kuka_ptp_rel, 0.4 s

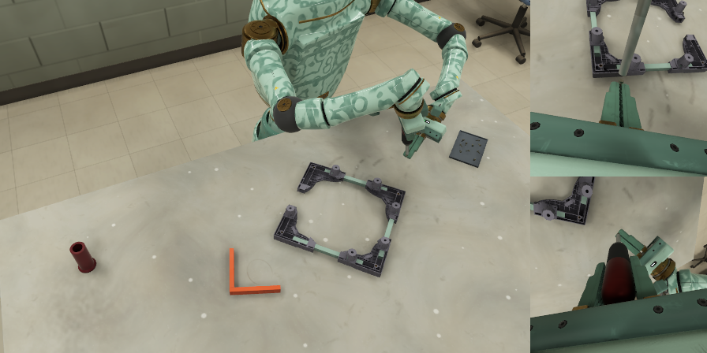R joints 96 28 -59 79 141 -123 35, 574 -110 258, -7 42 -91, -86 44 27, 32. L joints 83 30 -84 92 108 -44 161, 557 -29 101, 14 -78 -61, -98 -17 0, 2. Torso joints 230. Base. Camera 1022 -974 1086, -51 42 -75, 63 77 0

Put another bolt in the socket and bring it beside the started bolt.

R: PTP_REL {A1 -0.91, A2 0.15, A3 0.09, A4 0.77, A5 -0.95, A6 0.74, A7 -0.26}
R: GRIP(0.0)
L: PTP_REL {A1 0.01, A2 0.09, A3 0.03, A4 0.05, A5 0.06, A6 -0.04, A7 -0.03}
L: GRIP(0.5)
